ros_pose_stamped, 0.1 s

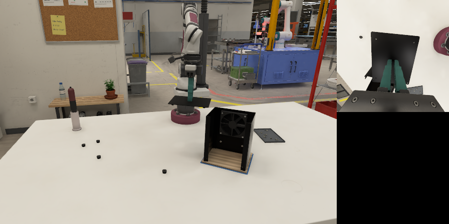R 340 -78 233, 0 -2 -100, -90 44 -1, 7. Camera 1206 -345 497, -92 19 -34, 20 98 -1
pose: {position: {x: 0.3398, y: -0.0784, z: 0.2326}, orientation: {x: 0.528, y: -0.849, z: 0.007, w: 0.007}}
gripper: {position: 0.0070}

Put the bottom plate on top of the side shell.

pose: {position: {x: 0.3729, y: -0.0420, z: 0.2442}, orientation: {x: 0.497, y: -0.868, z: 0.001, w: 0.001}}
gripper: {position: 0.0000}
